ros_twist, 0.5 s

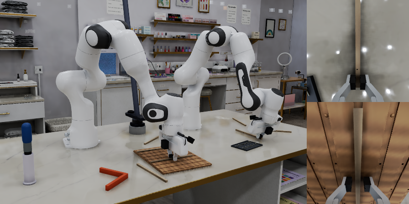R 499 -109 24, -1 1 -100, 99 -12 -1, 22. L 476 522 21, -34 3 -94, 11 99 0, 7. Camera 1574 -923 509, -82 54 -17, 55 84 1

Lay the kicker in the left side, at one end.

right_twist: {linear: {x: 0.000, y: 0.000, z: 0.018}, angular: {x: 0.00, y: 0.00, z: 0.00}}
right_gripper: {position: 0.022}
left_twist: {linear: {x: 0.030, y: -0.107, z: 0.083}, angular: {x: -0.06, y: -0.04, z: 0.12}}
left_gripper: {position: 0.000}
